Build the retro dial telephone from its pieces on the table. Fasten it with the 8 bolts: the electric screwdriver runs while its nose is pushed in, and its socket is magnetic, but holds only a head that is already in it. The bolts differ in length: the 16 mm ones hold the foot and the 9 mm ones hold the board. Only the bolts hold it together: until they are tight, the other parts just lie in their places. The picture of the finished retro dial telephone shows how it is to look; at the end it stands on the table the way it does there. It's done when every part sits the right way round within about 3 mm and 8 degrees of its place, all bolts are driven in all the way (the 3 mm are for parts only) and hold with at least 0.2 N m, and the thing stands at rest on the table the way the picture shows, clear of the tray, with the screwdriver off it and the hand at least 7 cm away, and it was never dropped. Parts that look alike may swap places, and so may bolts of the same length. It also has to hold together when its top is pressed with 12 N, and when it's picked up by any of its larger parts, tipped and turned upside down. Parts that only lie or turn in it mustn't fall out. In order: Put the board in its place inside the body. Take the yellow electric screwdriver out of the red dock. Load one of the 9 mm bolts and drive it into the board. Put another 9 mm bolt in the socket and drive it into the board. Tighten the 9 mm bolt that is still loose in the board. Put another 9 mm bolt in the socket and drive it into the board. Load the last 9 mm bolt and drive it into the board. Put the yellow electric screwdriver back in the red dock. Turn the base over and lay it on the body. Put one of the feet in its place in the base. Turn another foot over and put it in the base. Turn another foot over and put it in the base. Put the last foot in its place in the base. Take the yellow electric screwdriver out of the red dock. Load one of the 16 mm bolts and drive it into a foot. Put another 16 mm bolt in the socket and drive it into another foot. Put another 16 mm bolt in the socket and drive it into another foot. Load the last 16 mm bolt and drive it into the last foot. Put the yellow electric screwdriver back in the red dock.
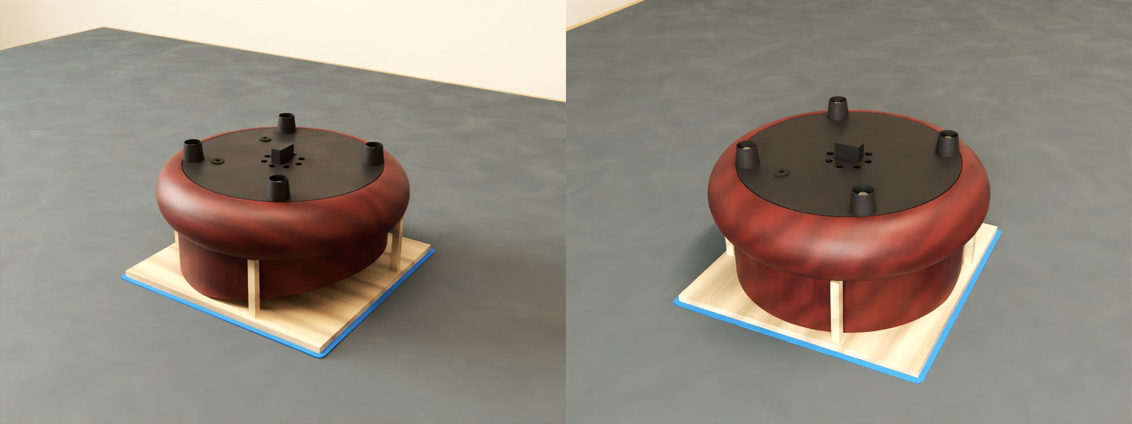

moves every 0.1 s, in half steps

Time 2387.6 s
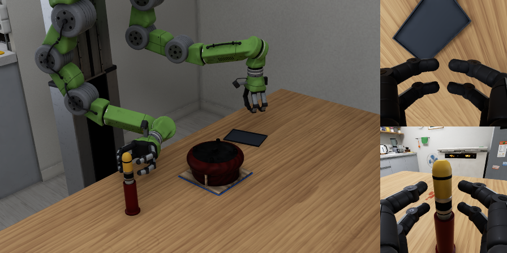C525 R450675571467500406406501533044t518469646i518529646m482530646r482470646e400652650 L557689691500600500473500596011t518513631i518486630m482487631r482513631e486632720

R507482549
R497468547
R480450539
R466432533
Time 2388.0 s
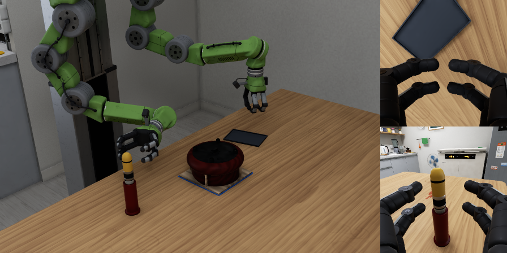C525 R450668581467500406406501533059t518462646i518537646m482537646r482463646e396651650 L557689691500600500473500596011t518513631i518486630m482487631r482513631e486632720

R457422527
R453418527
R457422527
R467430525e468496494
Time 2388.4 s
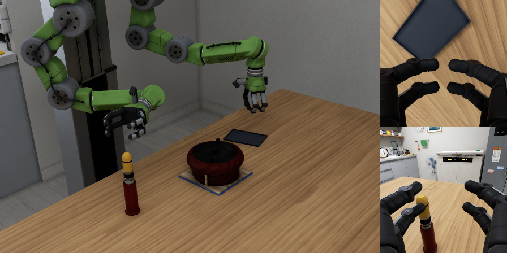C525 R441653587467501405405501533059t518462646i518538646m482537646r482462646e384645650 L557689691500600500473500596011t518513631i518486630m482487631r482513631e486632720

R474446519
R482464512e488508497
R489480504 Le500496500
R495494502
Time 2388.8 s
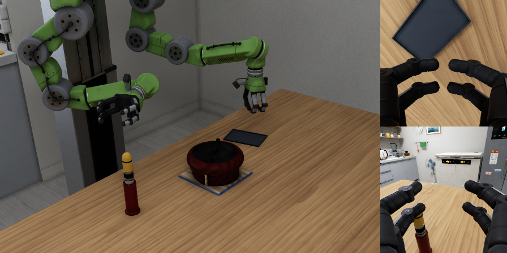C525 R437643590467501406406501533059t518462646i518538646m482537646r482462646e381646649 L557689691500600500473500596011t518513631i518486630m482487631r482513631e486633720

hold
hold
hold
hold
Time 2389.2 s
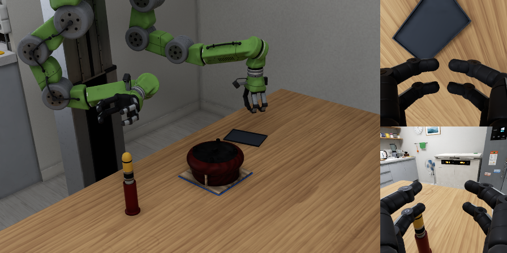C525 R437643590467500406406501533059t518462646i518538646m482537646r482462646e381646649 L557689691500600500473500596011t518513631i518486630m482487631r482513631e486632720

hold
hold
hold
hold
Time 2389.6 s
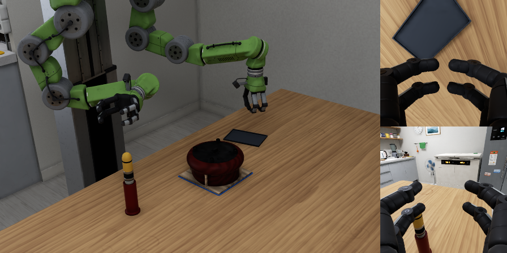C525 R437643590467500406406501533059t518462646i518538646m482537646r482462646e381646649 L557689691500600500473500596011t518513631i518486630m482487631r482513631e486632720

hold
hold
hold
hold
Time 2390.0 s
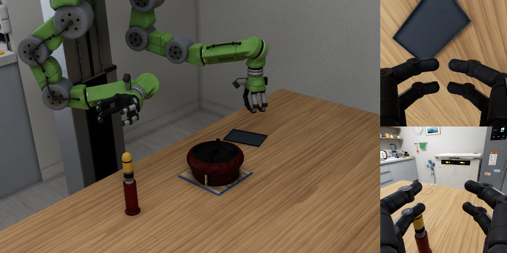C525 R437643590467500406406501533059t518462646i518538646m482537646r482462646e381646649 L557689691500600500473500596011t518513631i518486630m482487631r482513631e486632720

done
